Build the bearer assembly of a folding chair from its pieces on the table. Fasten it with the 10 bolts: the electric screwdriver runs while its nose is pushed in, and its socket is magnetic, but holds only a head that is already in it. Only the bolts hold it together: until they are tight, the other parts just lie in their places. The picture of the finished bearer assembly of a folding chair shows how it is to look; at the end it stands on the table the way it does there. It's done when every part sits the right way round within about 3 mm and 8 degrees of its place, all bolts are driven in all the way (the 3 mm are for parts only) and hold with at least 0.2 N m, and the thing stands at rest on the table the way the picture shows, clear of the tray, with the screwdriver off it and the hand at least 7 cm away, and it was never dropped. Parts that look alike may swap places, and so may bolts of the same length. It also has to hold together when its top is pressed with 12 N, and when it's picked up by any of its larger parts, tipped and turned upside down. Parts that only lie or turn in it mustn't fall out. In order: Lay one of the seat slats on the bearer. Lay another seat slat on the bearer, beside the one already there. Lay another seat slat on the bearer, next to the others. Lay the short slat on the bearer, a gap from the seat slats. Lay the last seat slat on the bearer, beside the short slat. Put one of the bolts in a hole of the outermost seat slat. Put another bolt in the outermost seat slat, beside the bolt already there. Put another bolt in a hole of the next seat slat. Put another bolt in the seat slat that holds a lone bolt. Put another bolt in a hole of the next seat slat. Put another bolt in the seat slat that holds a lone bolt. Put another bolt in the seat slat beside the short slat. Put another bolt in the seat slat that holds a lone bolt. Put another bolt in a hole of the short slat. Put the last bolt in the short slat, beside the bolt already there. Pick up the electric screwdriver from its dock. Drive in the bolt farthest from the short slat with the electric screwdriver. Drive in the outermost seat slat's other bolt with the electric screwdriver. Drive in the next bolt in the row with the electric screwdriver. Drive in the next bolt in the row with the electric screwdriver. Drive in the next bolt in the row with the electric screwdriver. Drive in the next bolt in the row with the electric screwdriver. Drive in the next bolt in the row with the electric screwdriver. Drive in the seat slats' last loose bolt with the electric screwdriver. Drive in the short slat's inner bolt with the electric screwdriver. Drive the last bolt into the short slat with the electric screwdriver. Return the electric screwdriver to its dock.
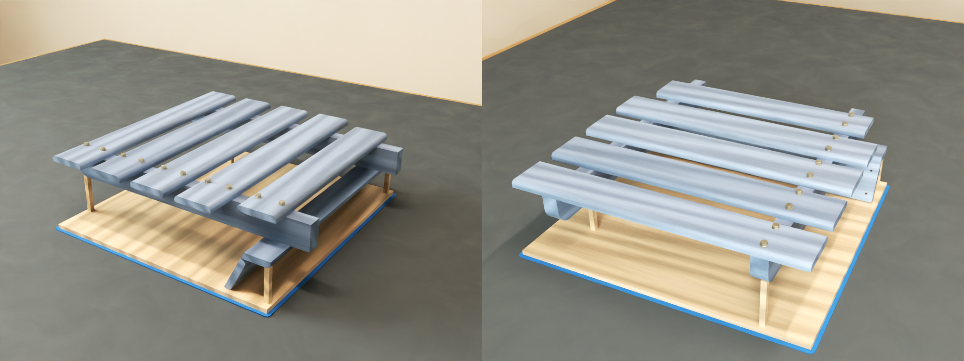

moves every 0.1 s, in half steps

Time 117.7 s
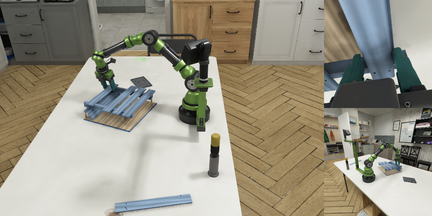C532 R414723670512596525410500544056e479640645

hold
hold
hold
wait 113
R500494500
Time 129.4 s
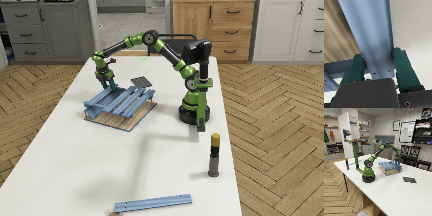C532 R414723670512596525410500544047e479640645

R502486498500500500505
R504472489498498500500
R507462476495498503500
R513456454491496504500
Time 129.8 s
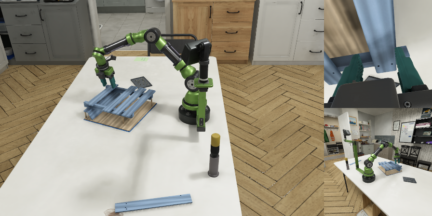C532 R415717666510597522410500543052e481637644

R518456433487494505500
R525462413483494508500
R528472402481494508505
R529482398481492506500
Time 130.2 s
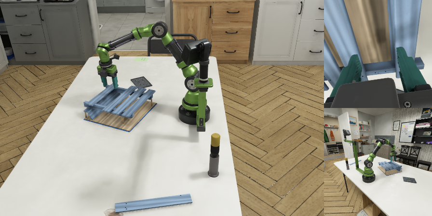C532 R420710650505599512408500539057e491628640

R527488396481492506503
R529492398483492506500
R531492397483492506503
R534494399483492506500
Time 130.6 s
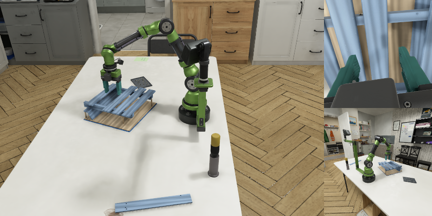C532 R427708625499600498405500533063e499623635

R534496399483492506503
R533498397485492505500
R533500397484492503503
R531500397484492503500
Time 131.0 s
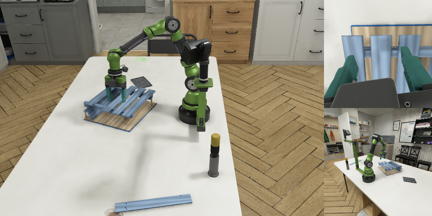C532 R435708603496599486404500527069e505619631

R528502400484490503500
R530504400486490503500
R534506399486492503500
R534506399488492502500
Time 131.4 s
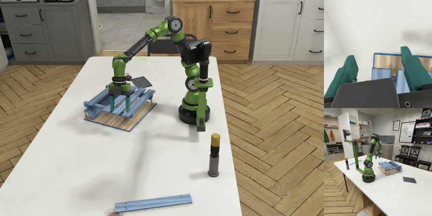C532 R440708584495597477402500521069e506619627

R534506399488492502504
R534506399488492502500
R536506398488492502500
R536508398490492500500
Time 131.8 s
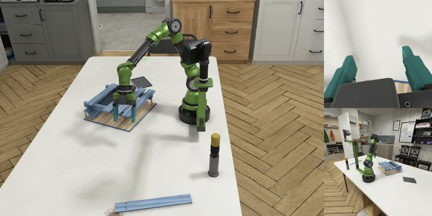C532 R449710559495595469401500514073e504619623

R534510399490492500497
R534510399490492502500
R536508398490492502500
R536510398492492502500
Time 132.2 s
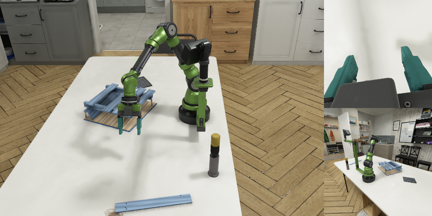C532 R457712537497593462400500509070e499622616

R533512397492492500500
R534516399492492500500
R534518401494492501500
R532520401494492501500
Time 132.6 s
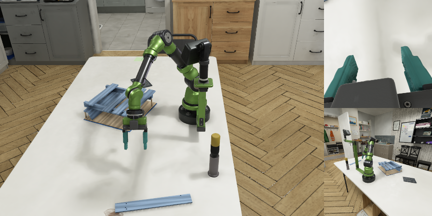C532 R465716515499591458400500502070e493628604

R530520402494492501500
R531520404494492501500
R533522403496492501500
R531522404496492499500
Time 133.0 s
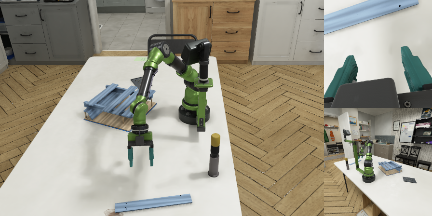C532 R472721494502589455400500496070e491636589

R531522404496492499500
R529528404496492501500
R531534406498492500500
R528538410498492500500
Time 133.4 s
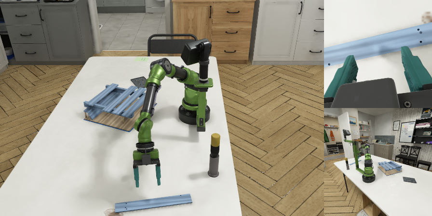C532 R479727473505589454400501490070e492649573

R527542417498492500500
R524544430498494500500e511584445
R519544443498494500500
R509536463e506562472
